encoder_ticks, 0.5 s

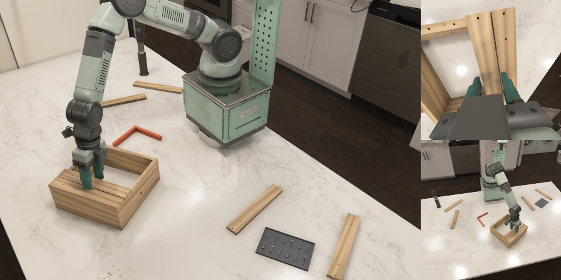R joints 10 54 24 95 -32 30 -89, 544 50 112, 13 7 -99, 85 50 15, 46. Camera 762 914 913, -48 -62 -62, -79 61 0
2157,2661,2322,3128,1679,2389,1035,46

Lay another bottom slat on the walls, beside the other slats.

2156,2650,2329,3132,1682,2398,1033,46
